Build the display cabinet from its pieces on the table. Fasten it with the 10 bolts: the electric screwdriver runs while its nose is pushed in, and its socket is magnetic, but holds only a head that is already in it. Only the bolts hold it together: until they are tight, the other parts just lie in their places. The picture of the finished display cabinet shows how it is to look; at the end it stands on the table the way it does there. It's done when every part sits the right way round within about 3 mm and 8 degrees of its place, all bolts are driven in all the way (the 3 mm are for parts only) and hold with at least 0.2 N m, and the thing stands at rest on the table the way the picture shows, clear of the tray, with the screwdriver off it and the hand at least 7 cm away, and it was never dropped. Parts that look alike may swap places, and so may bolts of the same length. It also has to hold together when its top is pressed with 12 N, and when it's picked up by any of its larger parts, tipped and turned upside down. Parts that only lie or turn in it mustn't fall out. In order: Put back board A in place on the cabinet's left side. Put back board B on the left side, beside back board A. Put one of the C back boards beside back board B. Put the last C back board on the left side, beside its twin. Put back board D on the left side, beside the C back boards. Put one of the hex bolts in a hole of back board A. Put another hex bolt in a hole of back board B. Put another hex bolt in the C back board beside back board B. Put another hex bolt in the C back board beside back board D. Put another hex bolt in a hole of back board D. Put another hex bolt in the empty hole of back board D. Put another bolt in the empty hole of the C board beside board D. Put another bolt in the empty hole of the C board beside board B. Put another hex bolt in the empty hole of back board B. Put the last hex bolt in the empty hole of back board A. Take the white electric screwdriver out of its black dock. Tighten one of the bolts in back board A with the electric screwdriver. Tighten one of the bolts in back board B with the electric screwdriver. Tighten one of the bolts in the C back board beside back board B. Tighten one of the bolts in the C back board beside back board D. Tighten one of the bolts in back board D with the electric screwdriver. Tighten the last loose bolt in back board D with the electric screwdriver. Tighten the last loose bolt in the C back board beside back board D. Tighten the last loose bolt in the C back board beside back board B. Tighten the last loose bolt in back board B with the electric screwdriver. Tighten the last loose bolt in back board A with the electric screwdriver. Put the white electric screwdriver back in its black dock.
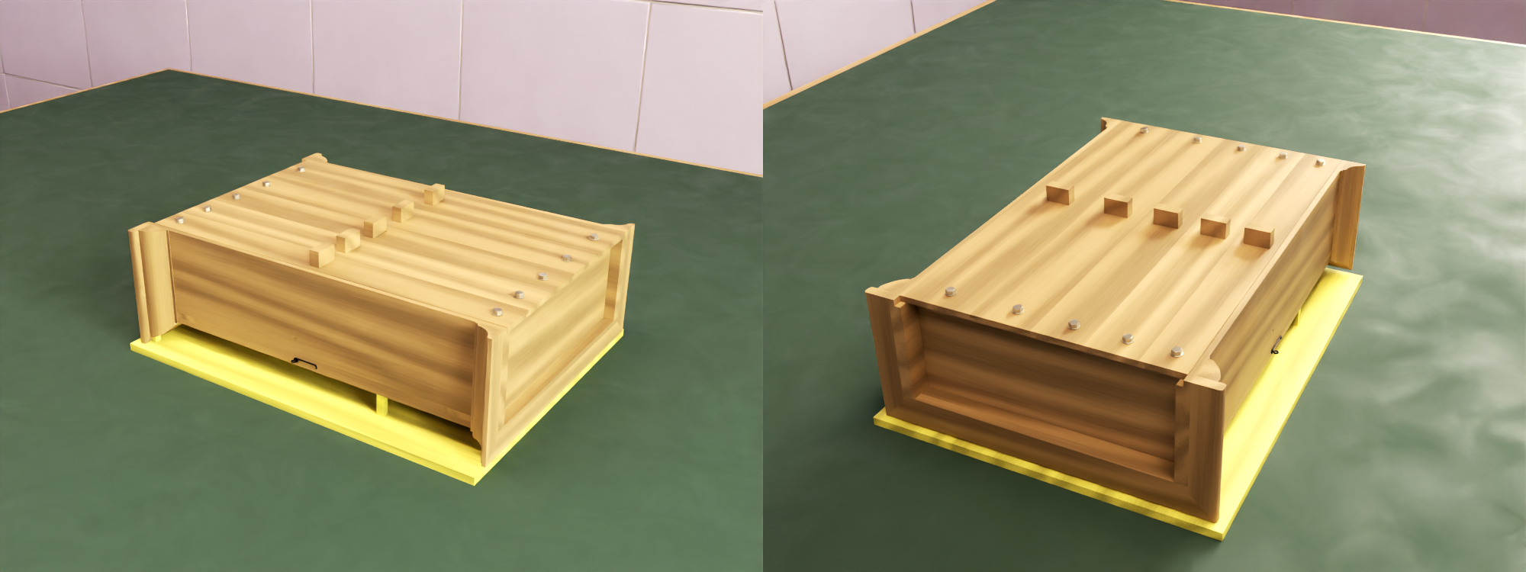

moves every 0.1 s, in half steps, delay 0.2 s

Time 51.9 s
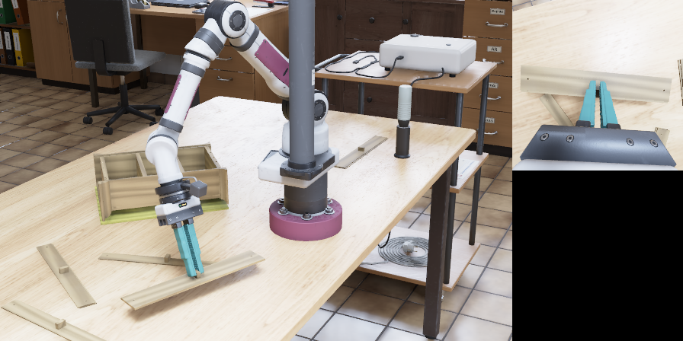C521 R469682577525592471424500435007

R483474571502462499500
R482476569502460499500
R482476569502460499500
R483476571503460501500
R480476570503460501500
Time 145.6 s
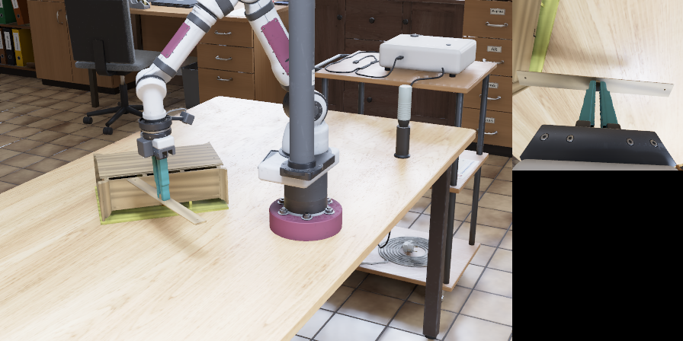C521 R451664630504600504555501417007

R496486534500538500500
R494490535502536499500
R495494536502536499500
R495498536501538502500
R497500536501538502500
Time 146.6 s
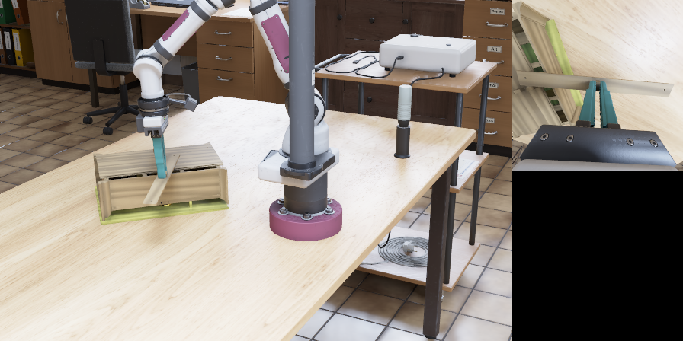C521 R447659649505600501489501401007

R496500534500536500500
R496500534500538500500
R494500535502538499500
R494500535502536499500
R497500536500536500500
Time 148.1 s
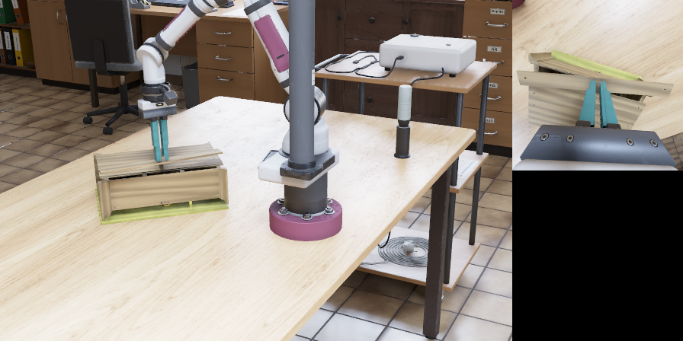C521 R443659677503600493409500459007

R498528512500512500500
R500524504
R501516502
R500508500
hold
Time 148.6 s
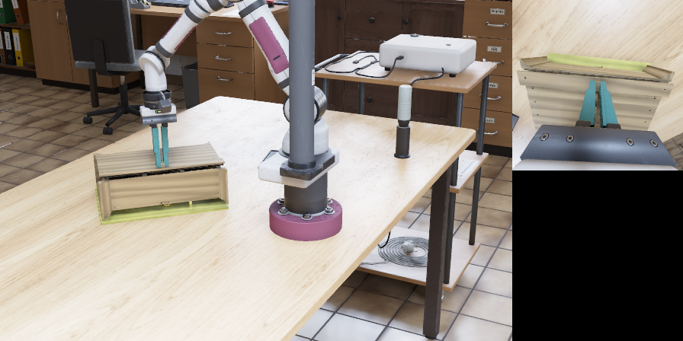C521 R442665681502600492403500475007

hold
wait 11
R500502500
R500506500502502499500
R500508500
R500506500
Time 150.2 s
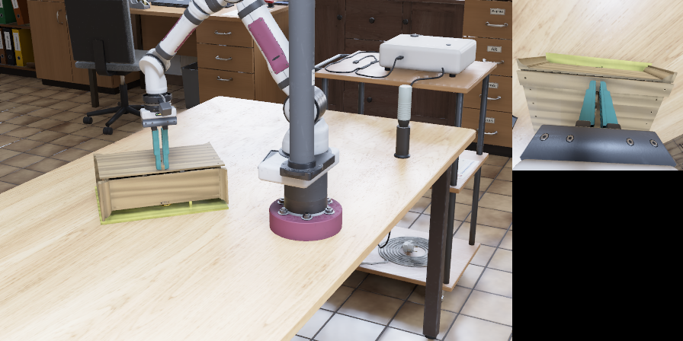C521 R442667681502600493403500475007

R500504500
R500504500
hold
R502502499
R501504497
R501504497
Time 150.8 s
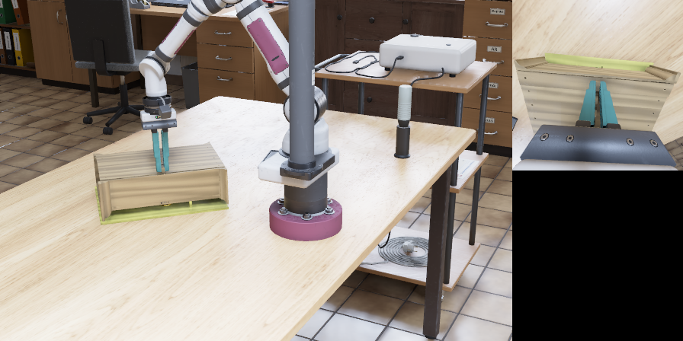C521 R442668681502600493403500476007

hold
R501506497
R502506499
R500508500497500499500
hold
hold
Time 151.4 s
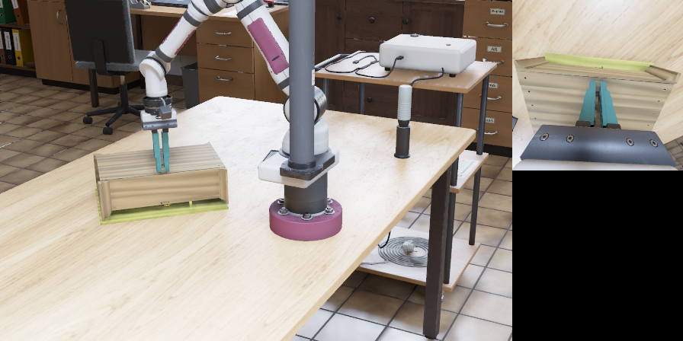C521 R442668681502600494403500476007

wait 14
R500506500
R502504499
hold
hold
R501506497
R499506498
R500506500
hold
R501506502
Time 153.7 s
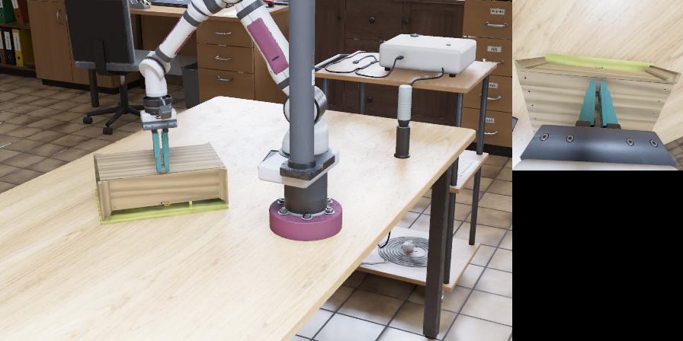C521 R442668681502600493403501476007

hold
R501508502
hold
R500508500
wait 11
R500506500
R500504500
R502504499
hold
R501504497
hold
R499504498
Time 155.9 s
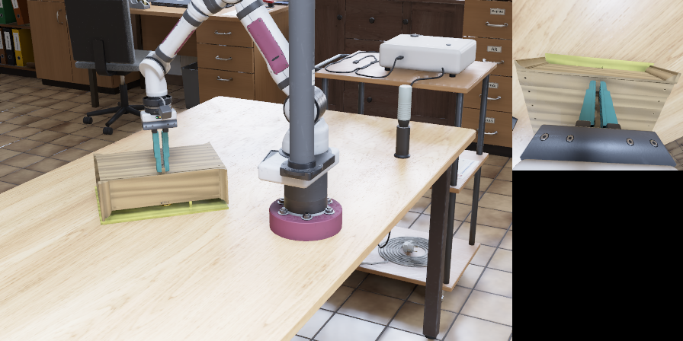C521 R442668681502600493403500476007

R500504500
R501504502
hold
hold
R498504501
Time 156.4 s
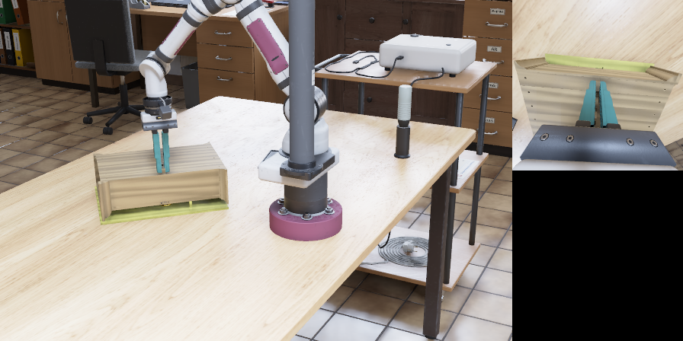C521 R442669681502600493403501476007

hold
hold
hold
hold
hold
hold
hold
hold
hold
hold
hold
hold
hold
R498502501500500500515
R498500501500500500513
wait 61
R502492499
R503484501
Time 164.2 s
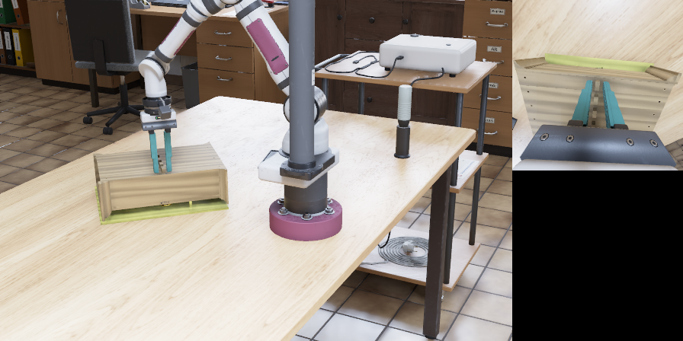C521 R442669681502600493403501476020

R508474510500502500500
R519466521
R534466536501506502500
R546472553503508501500
R558484565502510499500
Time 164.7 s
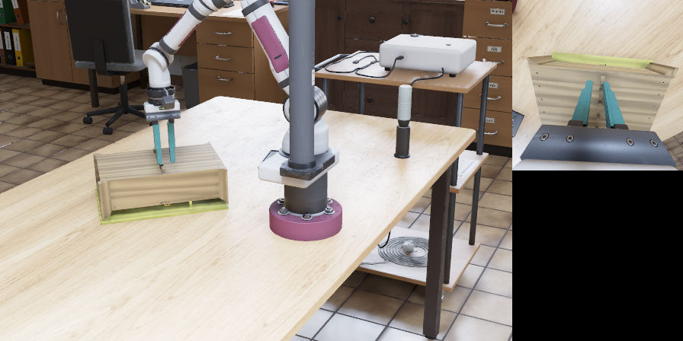C521 R446662685501600493402500478020

R561496573502512499500
R562504577502512499500
R563504578504512499503
R566504579504512499500
R568504581504512499500
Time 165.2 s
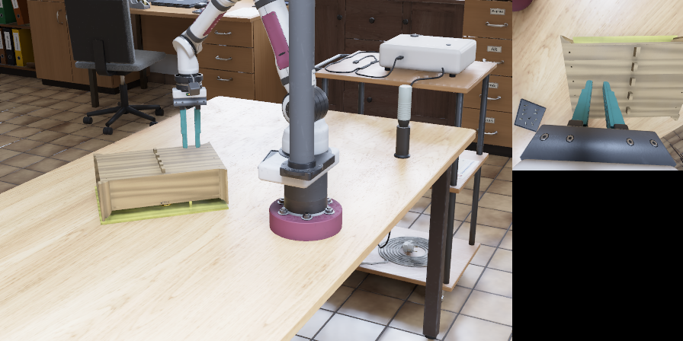C521 R460660702499600493401498487020

R566504581504512499495
R566504579506512498500
R566506579506512498500
R566508579503512497500
R565508578503512497500
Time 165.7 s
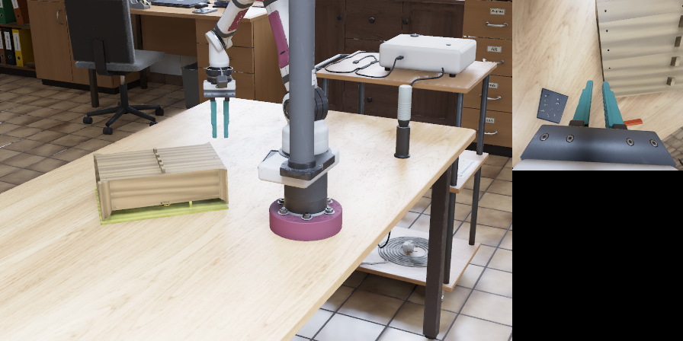C521 R477661723498600495400498498018

R567508577506512498500
R567508577506512498500
R566508579503512497500
R566508581503514497500
R569510582504514499500
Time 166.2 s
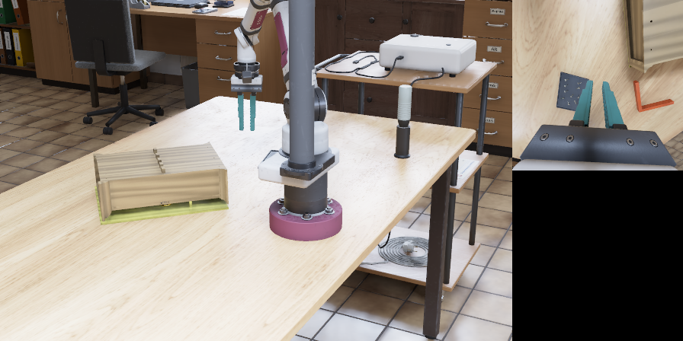C521 R494663744498600496400498509018

R566510581506512498500
R563508578505512496500
R558506572503512497500
R552504561503510497500
R537502546504508499500
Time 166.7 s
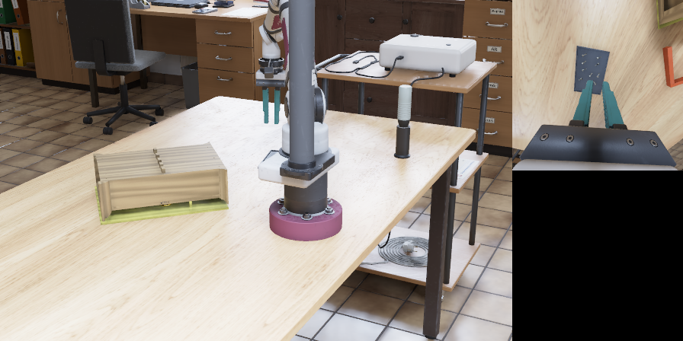C521 R511665764499600498402500521018

R522500530
R510502515
hold
hold
hold
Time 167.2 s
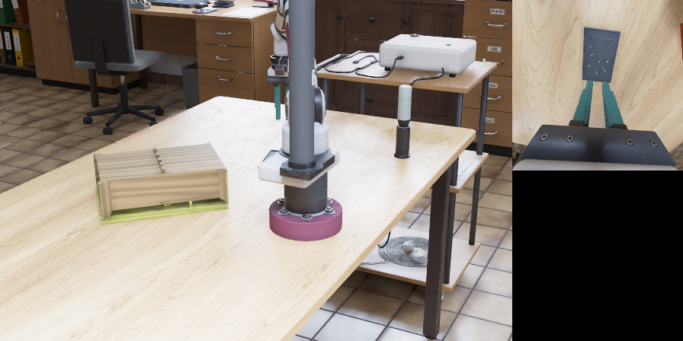C521 R518665773499600499403500525018

hold
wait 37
R500500500500502500500
R500504500500506500500
R501510497500512500500
R503516497500520500500
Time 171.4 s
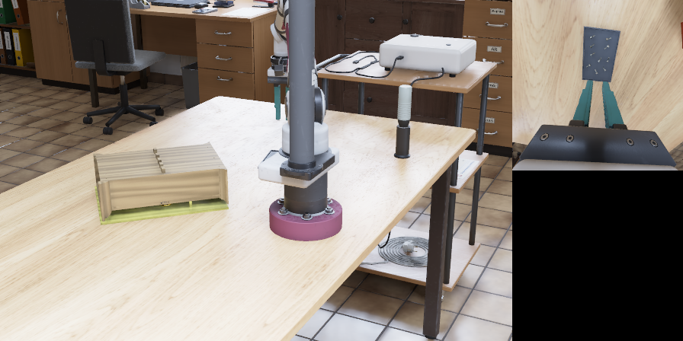C521 R518665773500600499404500527018

R503522497500526500500
R504526494500532500500
R506528493500536500500
R506528493500538500500
R504528494500536500500
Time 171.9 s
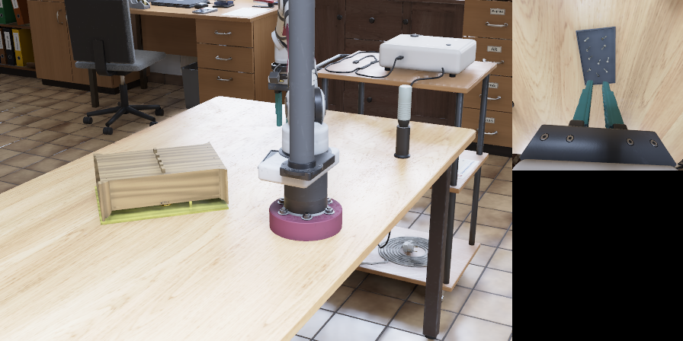C521 R519671772500600499412500547018

R504528494500536500500
R506528493500536500500
R505528491500536500500
R504528494500536500500
R505528496500536500500
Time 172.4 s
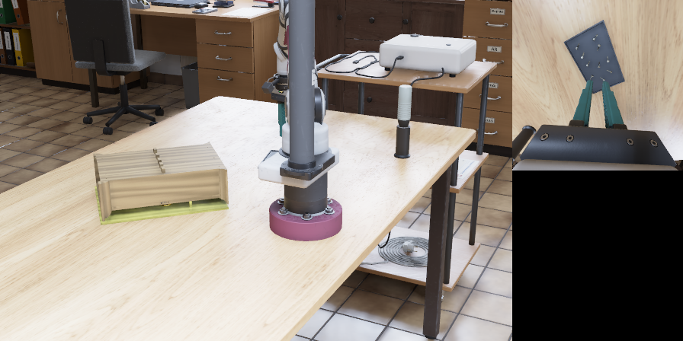C521 R521678771500600499433500574018

R507528495500536500500
R506526493500534500500
R505522496500528500500
R503514497500520500500
R501508497500512500500
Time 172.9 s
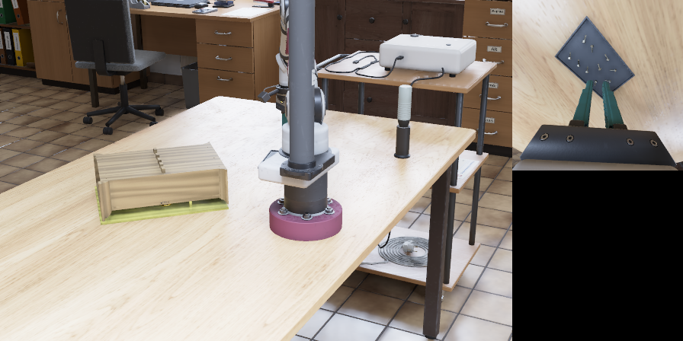C521 R522686770499600499460500592018

hold
hold
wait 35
R500502500500500500493
R500504500
R500508500500502500500
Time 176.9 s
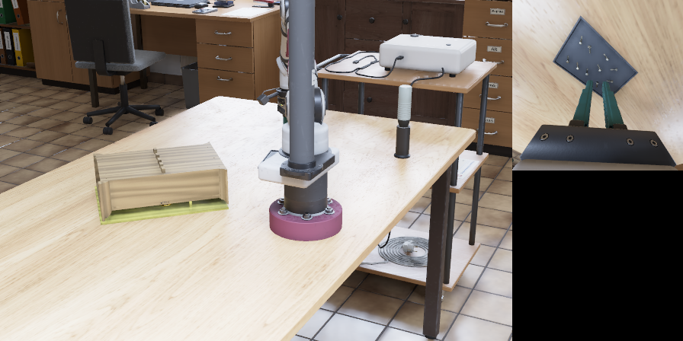C521 R523687769499600499467500594018

R500510500
R500512500
R500514500500502500500
R500516500
R500516500
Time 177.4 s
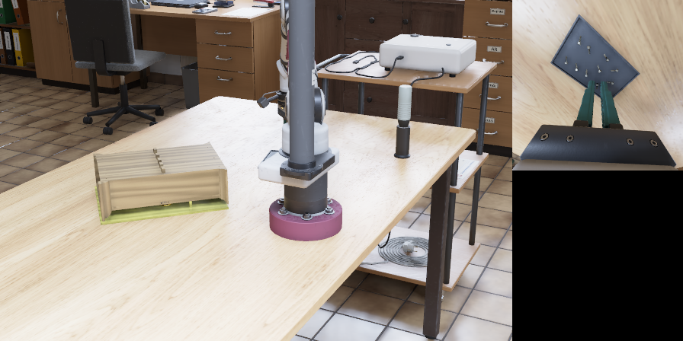C521 R523690769499600499468500595011

R500512500
R500508500
R500506500
hold
hold
